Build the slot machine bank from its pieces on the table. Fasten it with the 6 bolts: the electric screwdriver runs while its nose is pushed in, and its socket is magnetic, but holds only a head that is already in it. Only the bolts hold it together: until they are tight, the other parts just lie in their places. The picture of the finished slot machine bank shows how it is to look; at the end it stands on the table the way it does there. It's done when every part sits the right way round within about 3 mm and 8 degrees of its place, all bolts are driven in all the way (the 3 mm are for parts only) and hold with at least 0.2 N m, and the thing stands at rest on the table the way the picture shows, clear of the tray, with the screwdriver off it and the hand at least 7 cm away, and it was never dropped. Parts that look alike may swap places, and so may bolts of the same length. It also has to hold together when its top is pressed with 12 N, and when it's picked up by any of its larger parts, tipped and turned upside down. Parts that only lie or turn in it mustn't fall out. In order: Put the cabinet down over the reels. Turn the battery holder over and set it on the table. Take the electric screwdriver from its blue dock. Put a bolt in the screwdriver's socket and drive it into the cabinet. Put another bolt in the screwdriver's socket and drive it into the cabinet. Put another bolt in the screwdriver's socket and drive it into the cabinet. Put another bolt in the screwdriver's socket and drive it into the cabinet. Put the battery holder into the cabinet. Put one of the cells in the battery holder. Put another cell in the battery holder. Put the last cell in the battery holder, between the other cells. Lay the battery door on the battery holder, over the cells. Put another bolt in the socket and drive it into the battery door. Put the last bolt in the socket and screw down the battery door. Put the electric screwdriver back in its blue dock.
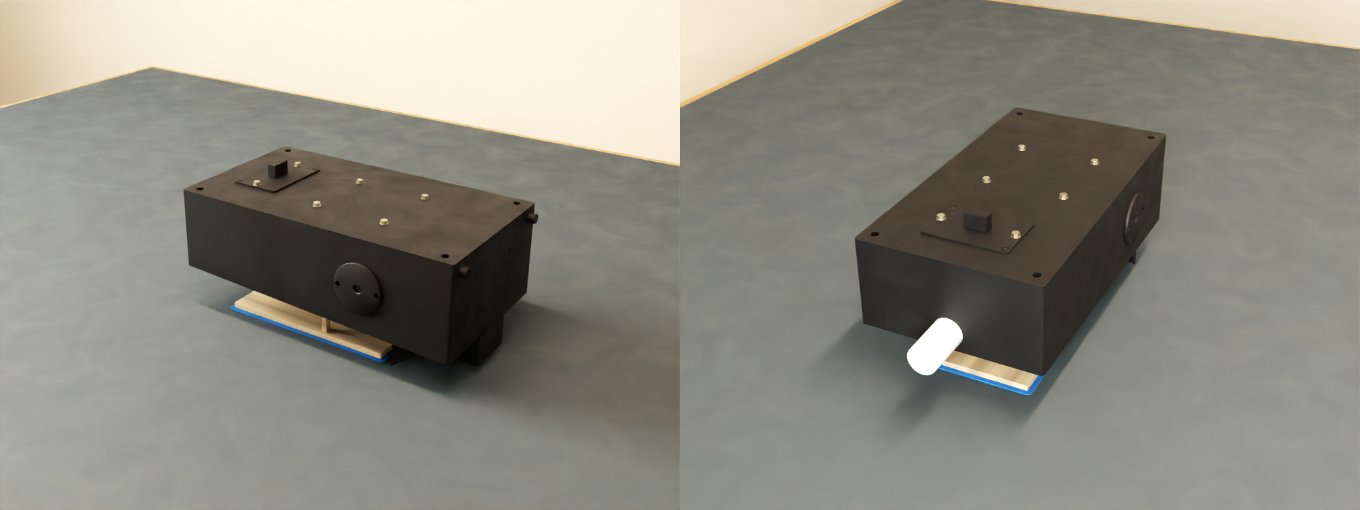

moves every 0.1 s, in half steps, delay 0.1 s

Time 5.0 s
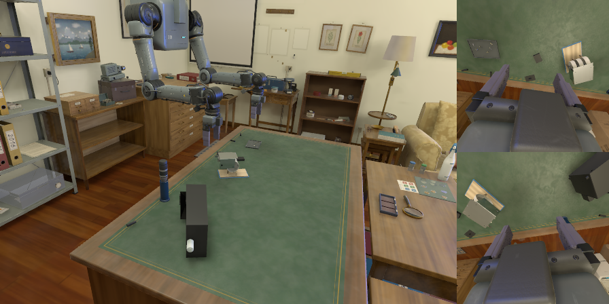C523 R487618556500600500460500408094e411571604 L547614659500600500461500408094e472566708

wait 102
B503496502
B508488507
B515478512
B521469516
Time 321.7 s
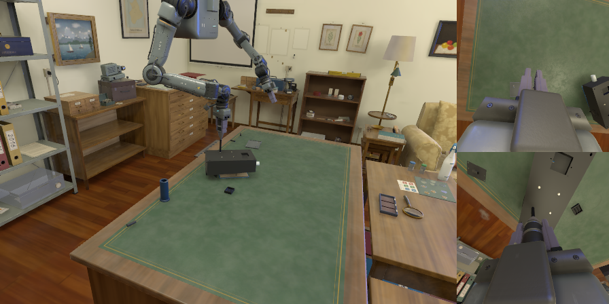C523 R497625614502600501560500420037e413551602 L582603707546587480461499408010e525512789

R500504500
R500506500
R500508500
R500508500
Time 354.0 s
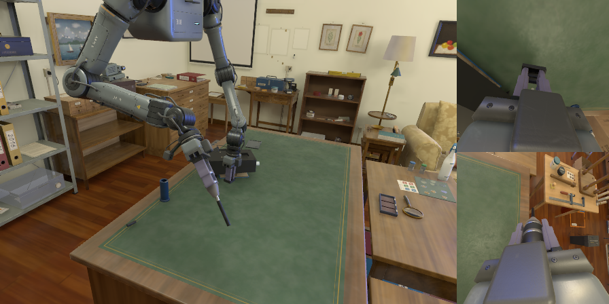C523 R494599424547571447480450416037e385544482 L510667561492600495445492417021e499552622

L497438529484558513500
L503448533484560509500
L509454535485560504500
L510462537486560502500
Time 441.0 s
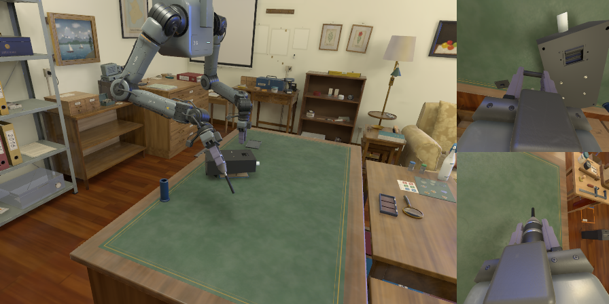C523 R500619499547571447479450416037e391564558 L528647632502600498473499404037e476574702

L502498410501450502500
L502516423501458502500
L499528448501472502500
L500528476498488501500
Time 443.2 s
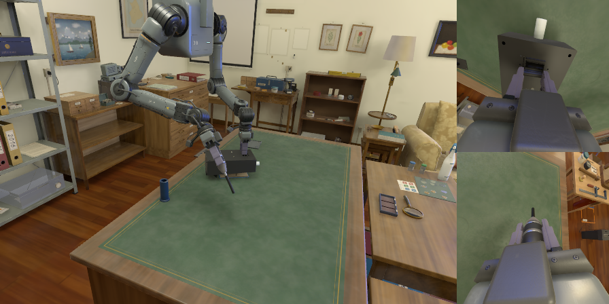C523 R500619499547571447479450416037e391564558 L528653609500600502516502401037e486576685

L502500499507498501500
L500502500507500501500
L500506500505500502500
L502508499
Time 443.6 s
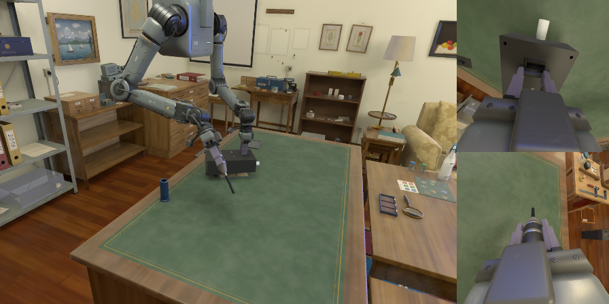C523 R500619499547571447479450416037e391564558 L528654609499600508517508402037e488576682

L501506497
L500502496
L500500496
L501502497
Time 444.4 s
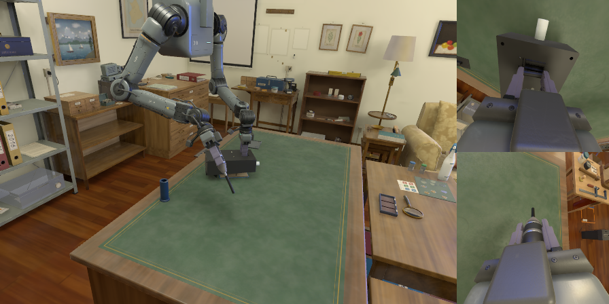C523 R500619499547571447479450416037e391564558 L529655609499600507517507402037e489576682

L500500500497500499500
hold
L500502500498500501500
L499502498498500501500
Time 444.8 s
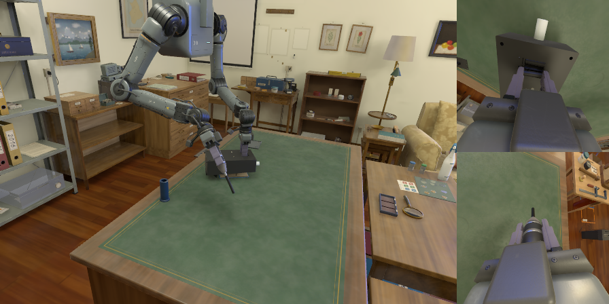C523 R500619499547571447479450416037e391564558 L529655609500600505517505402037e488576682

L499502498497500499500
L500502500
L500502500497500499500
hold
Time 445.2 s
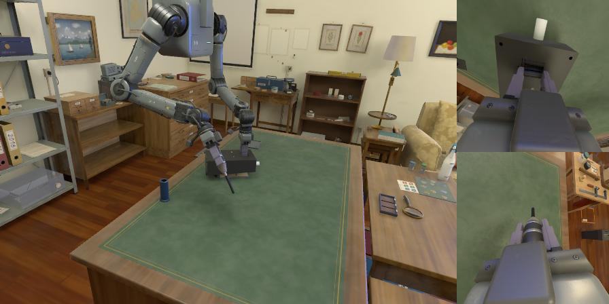C523 R500619499547571447479450416037e391564558 L529656609500600503517503401037e488576683

L500504500498500501500
L500504500498500501500
hold
L500504500499500498500
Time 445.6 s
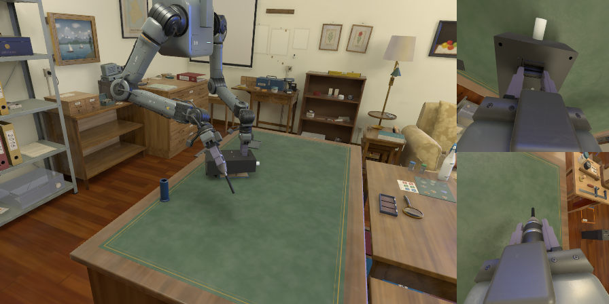C523 R500619499547571447479450416037e391564558 L529656609500600501517501401037e487576684

L500504500497500499500
hold
L500504500
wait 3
L500504500500500500514
L500504500500500500510
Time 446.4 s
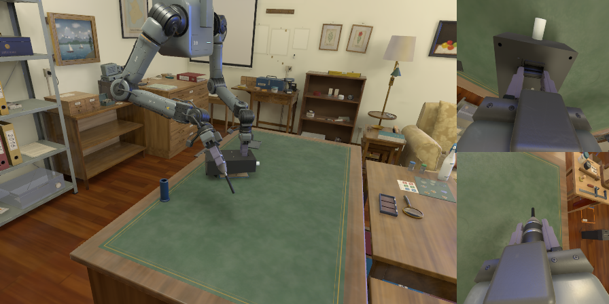C523 R500619499547571447479450416037e391564558 L529656609500600500517500401037e486576684

hold
hold
hold
L500504496
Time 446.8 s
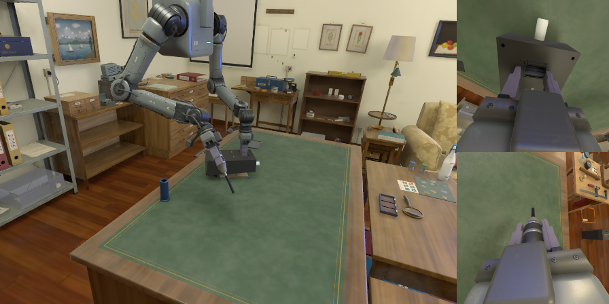C523 R500620499547571447479450416037e391564558 L529656609500600499517499401046e486576685

hold
hold
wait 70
L500498496
L500478496
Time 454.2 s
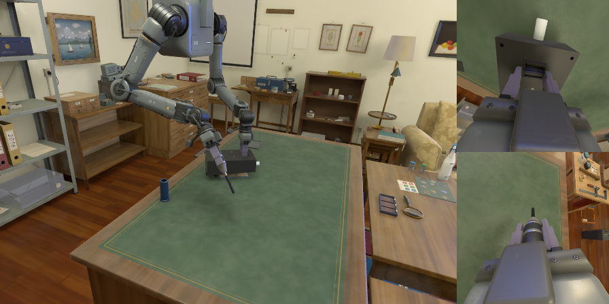C523 R500619499547571447479450416037e391564558 L529656609500600499517499401047e486576685

L502462506502500499505
L504464535504502498500
L504474566506504498500
L503488588506504498500
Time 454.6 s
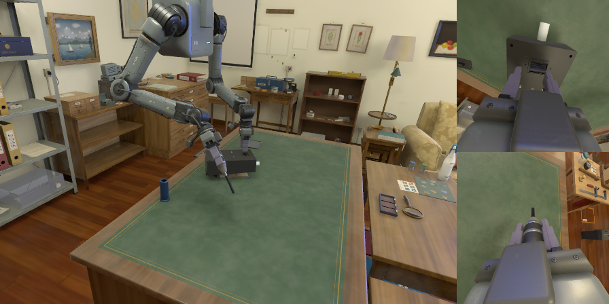C523 R500619498547571447479450416037e391564558 L529649614501600501516501401050e484576688

L505502598506506498500
L505508602506506498500
L505506602506504498500
L505506602506504498500e476482560
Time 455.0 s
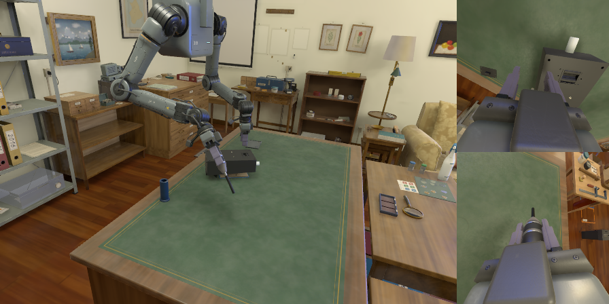C523 R500619499547571447479450416037e391564558 L530649636503600505512505401052e477574701

L506508600503506497500
L506510600504504498500
L502512601504504498500
L504512601502504499500
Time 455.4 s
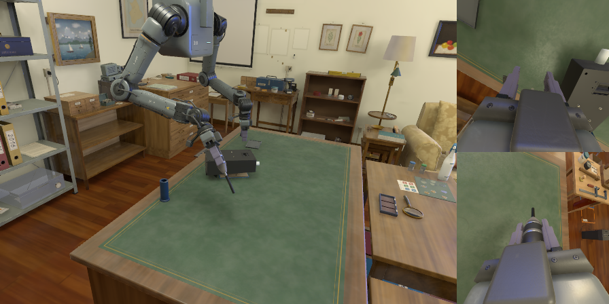C523 R500619499547571447479450416037e391564558 L531651659505600508508507401052e471570714

L505512602
L502514601500502500500
L500514602500504500500
L502514601e487478532
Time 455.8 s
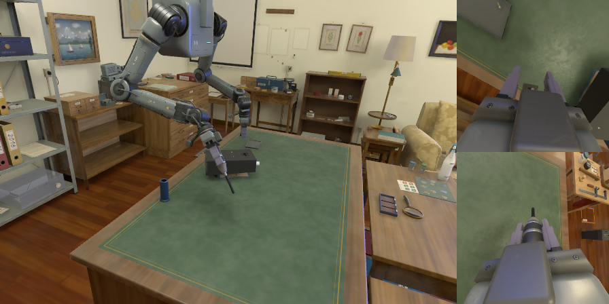C523 R500619499547571447479450416037e391564558 L532654682505600508505507400052e463565721

L501516600501502502500
L501518600501502502500
L501518600498502501500
L501518598498502501500
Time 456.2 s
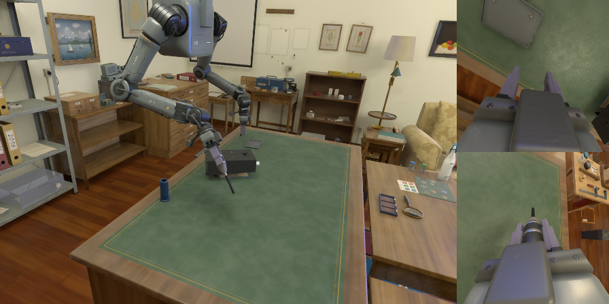C523 R500619499547571447479450416037e391563558 L533657704505600507504507400052e461560727

L501516598498502501500
L501518598498502501500
L501518600499502503500
L501518598497502503500
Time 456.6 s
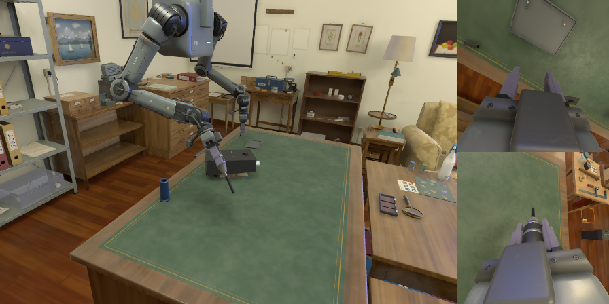C523 R500619499547571447479450416037e391563558 L533661727504600506502505400052e462556734

L501520598496502502500
L501520598496500502500
L501518598496500502500
L500518596496502502500
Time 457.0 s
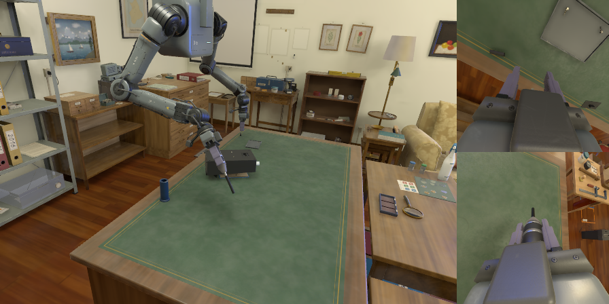C523 R500619499547571447479450416037e391563558 L534666749502600503501502400052e469554739

L501522593496502502500
L501534582497500503500
L501542563499500503500
L500538530
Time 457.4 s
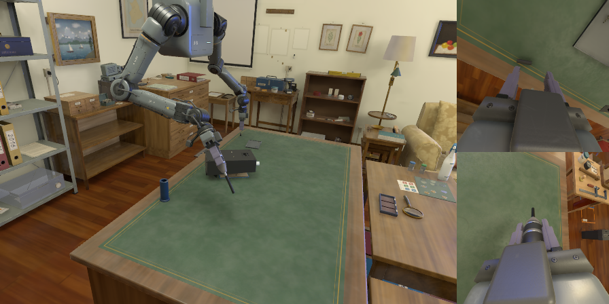C523 R500619499547571447479450416037e391563558 L534672768500600499500499400052e483553742

L499530507
L497520499
L499512498
L500508500
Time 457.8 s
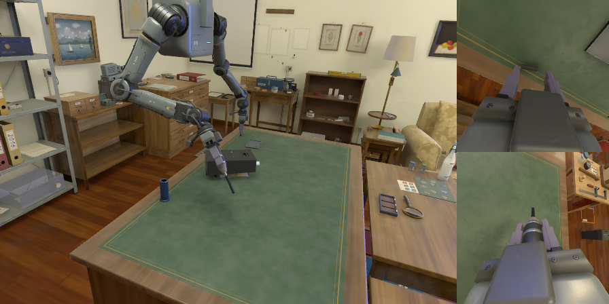C523 R500619499547571447479450416037e391563558 L534678770500600500500500400052e492555739

hold
L500502500
hold
hold
hold
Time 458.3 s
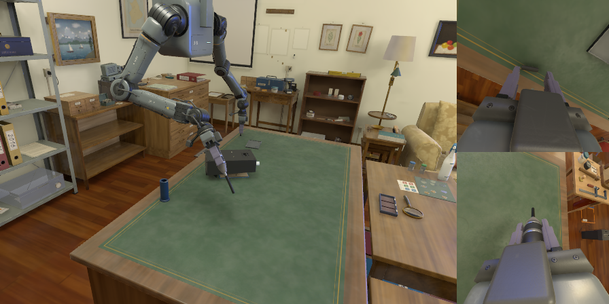C523 R500619499547571447479450416037e391563558 L534679770500600500500500400052e494555738

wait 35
L499504503
L499516507
L504522515
L506518519502502499500e578500473
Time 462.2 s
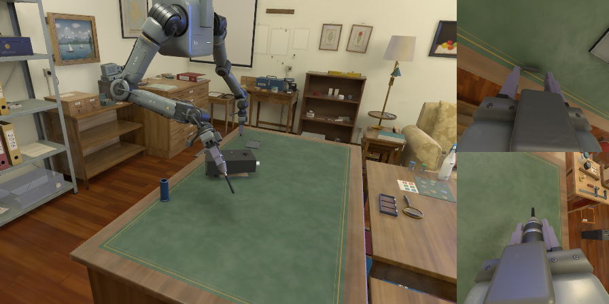C523 R500619499547571447479450416037e391563558 L534680771500600500500500400052e497555737

L502514506
L492516491498500501500
L495510493
hold
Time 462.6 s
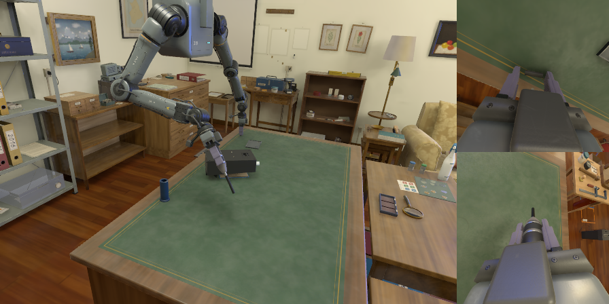C523 R500619499547571447479450416037e391564558 L534684772501600500499500400052e508556733

hold
L500500500501500502460
L499500498501500502460
L502500499500500500460
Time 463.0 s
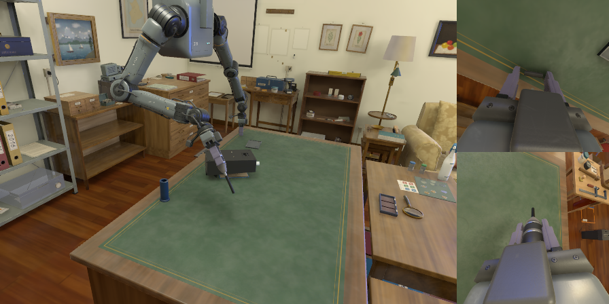C523 R500619499547571447479450416037e391564558 L534684772500600500499500400052e509556733

L500500500500500500460
L500500500500500500490
L500500500500500500490
L500500500500500500490
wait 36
L502496506
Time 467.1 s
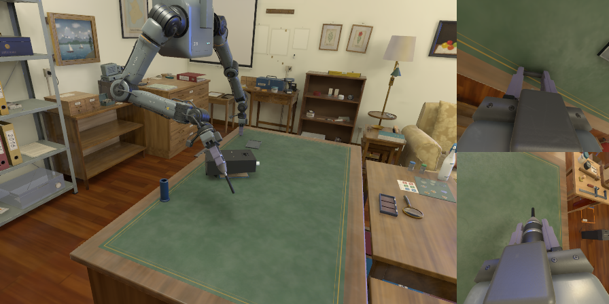C523 R500619499547571447479450416037e391564558 L534684772500600500499500400038e508556733

L503482507501500497500
L501474497499500498500e412496538
L488470481
L496462465
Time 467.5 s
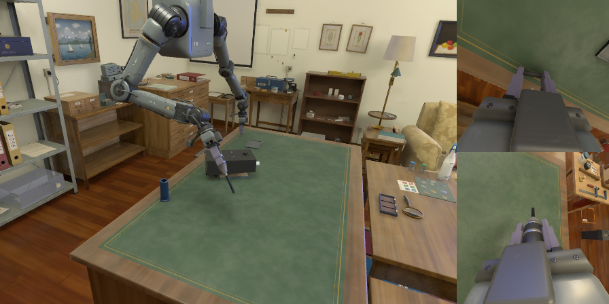C523 R500619499547571447479450416037e391564558 L534681773501600500499500400038e499556737

L495458448
L492464425497498499500
L491472408
L490476402
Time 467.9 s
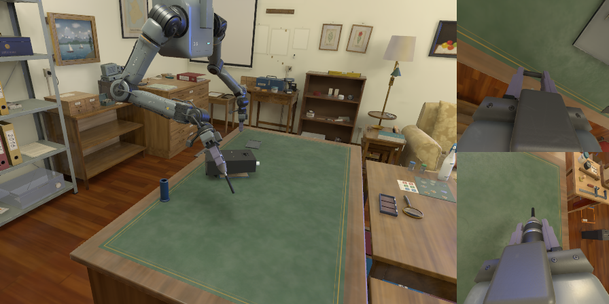C523 R500619499547571447479450416037e391564558 L533672762501600499500499400038e480553742

L491476404497498499500
L492476405497498497500
L492478405
L492478405499498498500
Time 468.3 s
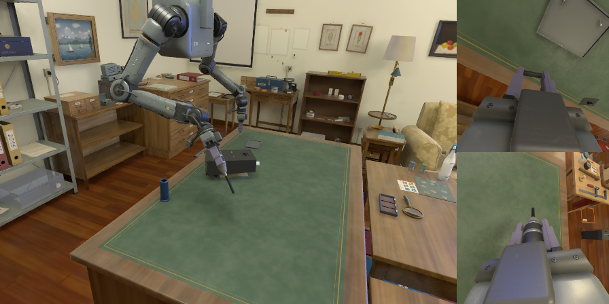C523 R500619499547571447479450416037e391564558 L530666741502600498501498400038e467554739

L496476404
L496478404497498499500
L498480405497496499500
L496480404
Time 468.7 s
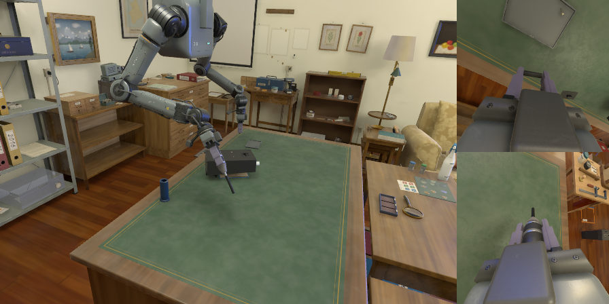C523 R500619499547571447479450416037e391564558 L529661720503600498502498400038e460556734

L496480404500498500500
L498482405500498500500
L500482404500498500500
L500482404498498501500
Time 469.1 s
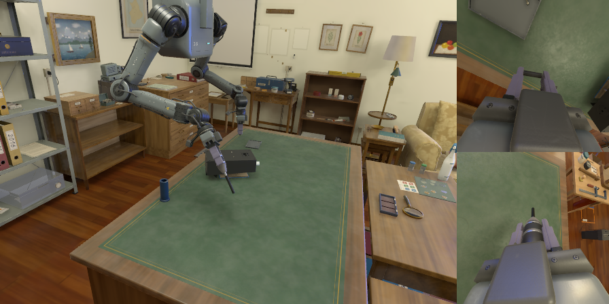C523 R500619499547571447479450416037e391564558 L528657698504600498505497400038e457560727

L502482403498496501500
L503484405500496500500
L503484405500496500500
L504484403
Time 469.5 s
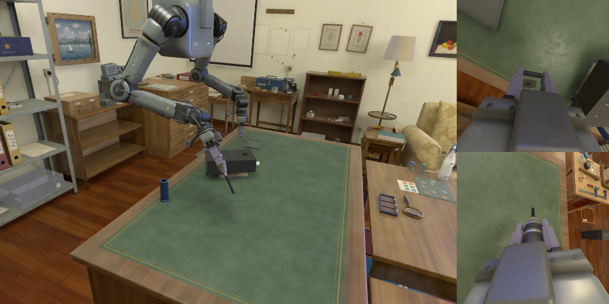C523 R500619499547571447479450416037e391564558 L528653677503600497507497400038e457565718

L504486403501498502500
L504486403501496502500
L504486403500496500500
L505488404500496500500
